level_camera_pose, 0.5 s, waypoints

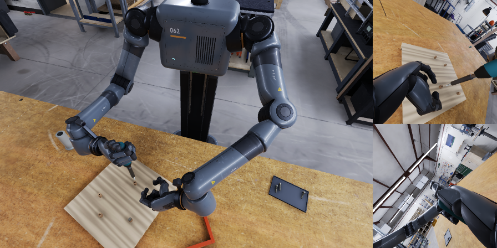R -141 471 323, 93 -22 30, 28 -11 -95, 0, tips 69 94 79, 24 45 85, 6 40 80, -12 35 73. L -120 668 263, -51 38 77, 65 -42 64, 10, tips 17 -28 108, 26 -65 109, 6 -44 75, -13 -40 67. Base. Camera 1542, 1 76 65, 100 -2 0
R465618331593478530528489405000t500500500i500500500m500500500r500500500 L470667316449538577565458564010t500500500i500500500m500500500r500500500 B500500500

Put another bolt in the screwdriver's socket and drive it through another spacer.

R463623331593479529528489405000t497502501i500500495m500500494r500502495 L459665310459549577569462562010m500500499
